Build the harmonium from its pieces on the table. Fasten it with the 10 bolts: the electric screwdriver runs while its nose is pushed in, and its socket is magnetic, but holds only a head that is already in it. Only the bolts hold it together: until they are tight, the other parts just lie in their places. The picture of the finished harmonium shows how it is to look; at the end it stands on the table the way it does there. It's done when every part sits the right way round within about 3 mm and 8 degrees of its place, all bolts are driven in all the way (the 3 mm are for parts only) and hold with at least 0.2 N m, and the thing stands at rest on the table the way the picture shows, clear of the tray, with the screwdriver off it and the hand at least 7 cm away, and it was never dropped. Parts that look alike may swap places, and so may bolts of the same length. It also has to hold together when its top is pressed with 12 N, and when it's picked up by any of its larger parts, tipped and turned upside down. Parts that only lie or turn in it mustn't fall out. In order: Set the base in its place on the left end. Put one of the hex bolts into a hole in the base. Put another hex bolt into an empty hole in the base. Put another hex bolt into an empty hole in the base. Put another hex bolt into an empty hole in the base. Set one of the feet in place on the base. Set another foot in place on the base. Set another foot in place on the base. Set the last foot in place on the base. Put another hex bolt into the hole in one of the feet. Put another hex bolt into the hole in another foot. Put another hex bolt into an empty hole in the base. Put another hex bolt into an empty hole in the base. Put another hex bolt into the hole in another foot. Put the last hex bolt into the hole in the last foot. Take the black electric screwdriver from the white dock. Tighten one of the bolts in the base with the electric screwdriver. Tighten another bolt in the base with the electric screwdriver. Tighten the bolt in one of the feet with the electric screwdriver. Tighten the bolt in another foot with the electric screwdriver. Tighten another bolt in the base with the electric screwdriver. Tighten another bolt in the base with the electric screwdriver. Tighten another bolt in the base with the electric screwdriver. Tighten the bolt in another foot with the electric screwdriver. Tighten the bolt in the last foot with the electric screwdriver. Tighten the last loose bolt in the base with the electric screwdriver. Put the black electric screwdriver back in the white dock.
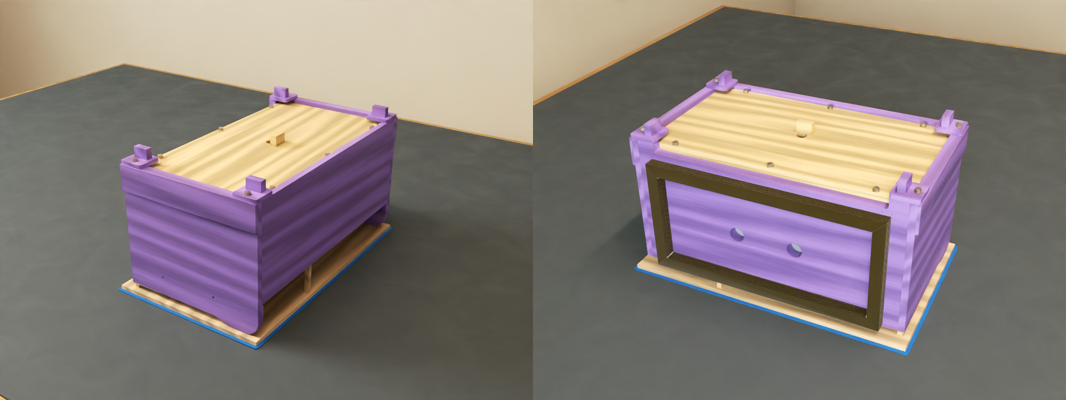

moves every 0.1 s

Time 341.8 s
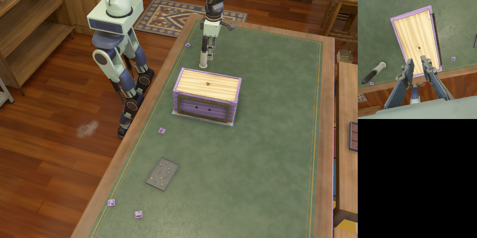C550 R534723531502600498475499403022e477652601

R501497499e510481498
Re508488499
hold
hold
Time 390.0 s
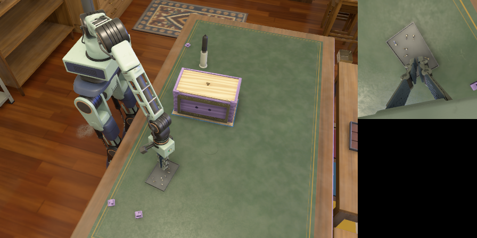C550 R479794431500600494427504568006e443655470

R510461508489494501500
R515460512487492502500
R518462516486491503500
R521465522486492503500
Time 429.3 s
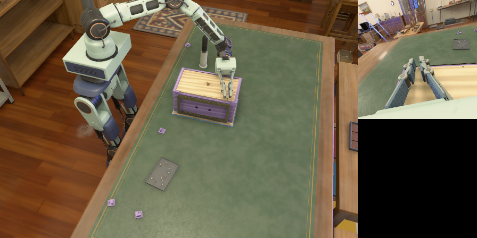C550 R553762508500527404400499500013e490684580

R485489487507499502500
R476490479511499503500
R469493470514499503500
R466497463516499504500
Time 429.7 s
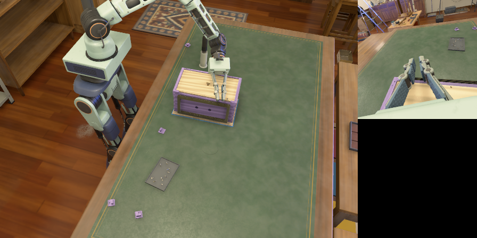C550 R542758497501543410400495497013e487665577

R464501461517499504500
R463502462518498504500
R464503464518498504500
R465503465517498503500
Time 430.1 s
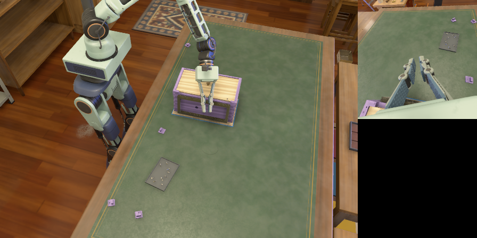C550 R526759480500565424401491492013e482645561

R466505465516497503500
R466506464517497503500
R465509462517497503500
R466512463517497503500
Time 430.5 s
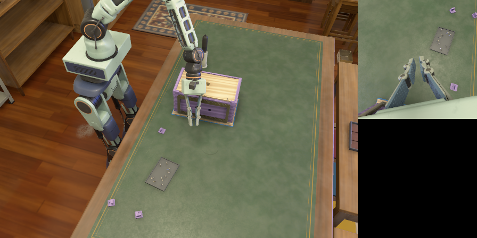C550 R511763464500582443402489484013e475634539

R468514466517497503500e477490435
R470513468516496502500
R471514470515496502500
R471516471514497501500
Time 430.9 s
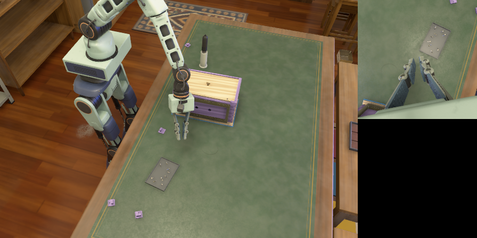C550 R499768451500592461403490477013e463631511

R471521472515496501500
R473529473516496501500
R475537476516496500500
R481541482515496500500
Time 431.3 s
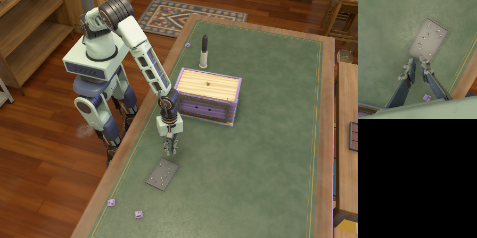C550 R487783438500599487405496469013e447641482

R486540487513496500500
R492536493510497500500
R495529497506499499500
R498518499
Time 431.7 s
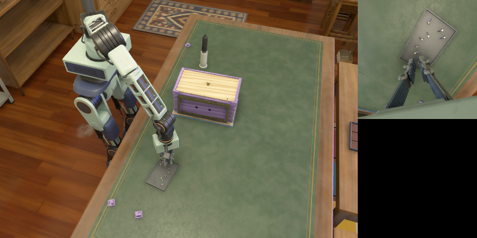C550 R483798436500600500406500466013e439658467

R499509500
R500504500
hold
hold
hold
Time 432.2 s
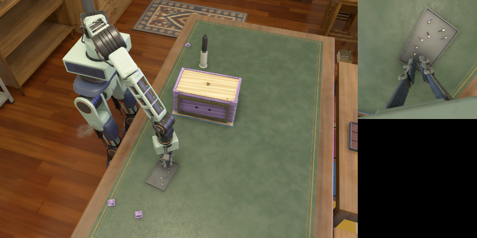C550 R483799436501600500406501466013e440660467

hold
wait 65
R501503500
R501506500500500501500
R501507500
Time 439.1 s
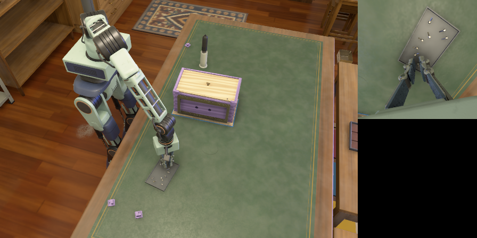C550 R484801435500600500406500466013e441661466

R501507501
R501506501
R500503500
R500501499
hold
